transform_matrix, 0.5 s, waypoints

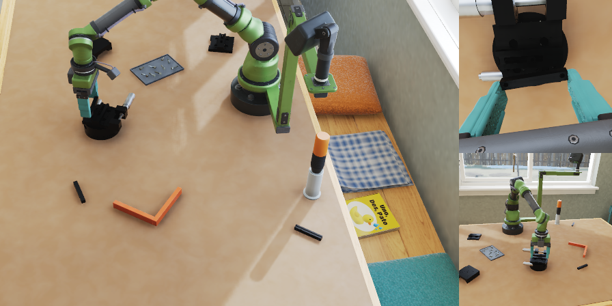R 508 91 94, 0 0 -100, 24 97 0, 74. Camera 364 1585 1354, -13 -70 -70, -99 14 4
matrix: -0.971 0.237 -0.004 0.508 0.237 0.971 -0.004 0.091 0.003 -0.005 -1.000 0.094; gripper: 0.074

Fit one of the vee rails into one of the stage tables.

matrix: -0.937 0.349 -0.004 0.508 0.349 0.937 -0.004 0.084 0.003 -0.005 -1.000 0.081; gripper: 0.064
